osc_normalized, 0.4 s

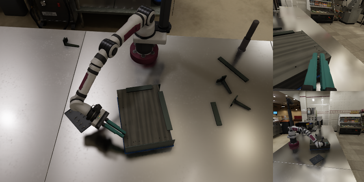R 570 -64 102, 39 86 -33, 91 -40 2, 6. Camera 981 36 1108, -54 -5 -84, -8 100 0

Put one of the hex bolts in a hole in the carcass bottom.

[-0.003, -0.003, -0.014, 0.000, 0.000, 0.000, 0.99]
